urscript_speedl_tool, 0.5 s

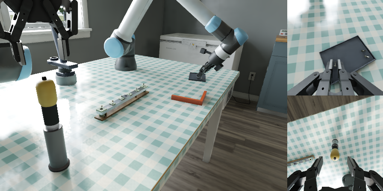R -176 66 345, 0 100 1, -75 0 -67, 63. L 336 303 1062, -45 80 39, 66 0 75, 11. Camera 342, 1 39 92, 100 -3 0

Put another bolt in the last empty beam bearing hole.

speedl(in_tool([0.000, 0.000, 0.000, 0.00, 0.00, 0.00]), a=5) # right
rq_move(68) # right
speedl(in_tool([-0.011, 0.001, 0.013, 0.00, 0.00, 0.00]), a=5) # left
rq_move(222) # left
